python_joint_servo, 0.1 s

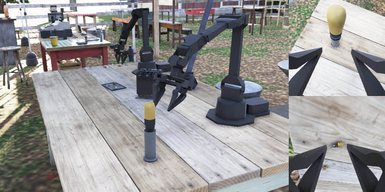R joints -78 3 127 17 53 69, 167 -752 32, 22 8 -97, -37 93 0, 42. L joints -21 -2 109 1 42 -2, 473 625 172, 49 17 -85, 34 -94 1, 61. Camera 897 1484 525, -36 -88 -31, -92 39 -2
right.servo_j([-1.365, 0.059, 2.216, 0.292, 0.926, 1.210])
right.gripper.move(0.042)
left.servo_j([-0.367, -0.041, 1.897, 0.025, 0.736, -0.030])
left.gripper.move(0.061)

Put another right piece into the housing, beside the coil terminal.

right.servo_j([-1.365, 0.073, 2.223, 0.306, 0.908, 1.187])
